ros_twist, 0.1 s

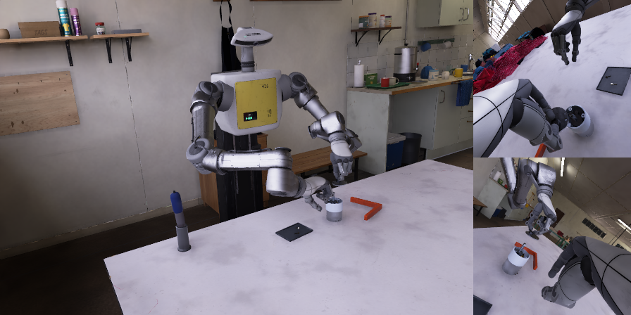R 694 -94 895, -4 46 -89, -7 88 46, 9, tips 16 33 134, 16 68 135, 7 47 80, -11 43 71. L 579 84 907, 3 -2 -100, -93 36 -4, 2, tips 17 -37 123, 19 -63 124, 7 -48 68, -11 -46 60. Base. Camera 1585 -842 1427, -86 42 -29, 46 89 -7

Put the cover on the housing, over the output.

right_twist: {linear: {x: 0.000, y: -0.004, z: 0.000}, angular: {x: 0.00, y: 0.00, z: 0.00}}
right_gripper: {position: 0.009}
right_thumb: {thumb_x: 0.000, thumb_y: 0.000, thumb_z: 0.000}
right_index: {index_x: 0.000, index_y: 0.000, index_z: 0.000}
right_middle: {middle_x: 0.000, middle_y: 0.000, middle_z: 0.000}
right_ring: {ring_x: 0.000, ring_y: 0.000, ring_z: 0.000}
left_twist: {linear: {x: 0.026, y: -0.083, z: -0.020}, angular: {x: -0.01, y: -0.04, z: -0.04}}
left_gripper: {position: 0.000}
left_thumb: {thumb_x: 0.000, thumb_y: 0.000, thumb_z: 0.000}
left_index: {index_x: 0.000, index_y: 0.000, index_z: 0.000}
left_middle: {middle_x: 0.000, middle_y: 0.000, middle_z: 0.000}
left_ring: {ring_x: 0.000, ring_y: 0.000, ring_z: 0.000}
cmd_vel: {linear: {x: 0.000, y: 0.000}, angular: {z: 0.00}}
